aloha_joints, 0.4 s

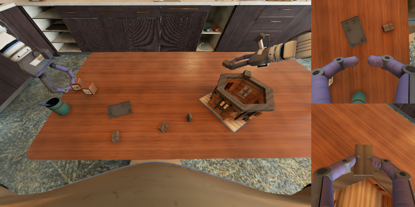R joints 68 59 -39 83 -73 -3 152, 556 -375 261, 61 40 -68, 64 -76 12, 21, tips 0 -18 145, 0 19 145. L joints 119 57 -105 88 -84 36 124, 399 343 261, 0 -42 -91, -100 1 0, 15, tips 0 16 130, 0 -16 131. Torso joints 477. Base. Head 0 55. Camera 95 0 575, 57 0 -82, 0 -100 0
[2.077, 0.999, -1.836, 1.544, -1.474, 0.620, 2.163, 0.12, 0.000, 0.016, 0.130, 0.000, -0.016, 0.131, 1.187, 1.025, -0.676, 1.454, -1.279, -0.058, 2.656, 0.17, 0.000, -0.018, 0.145, 0.000, 0.019, 0.145, 0.477, 0.000, 0.000, 0.000, 0.000, 0.961]

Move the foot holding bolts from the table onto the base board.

[2.077, 0.998, -1.836, 1.544, -1.474, 0.620, 2.163, 0.12, 0.000, 0.016, 0.130, 0.000, -0.015, 0.130, 1.061, 1.129, -0.632, 1.410, -1.228, 0.011, 2.676, 0.05, 0.000, 0.005, 0.134, 0.000, -0.015, 0.126, 0.477, 0.000, 0.000, 0.000, 0.001, 0.961]
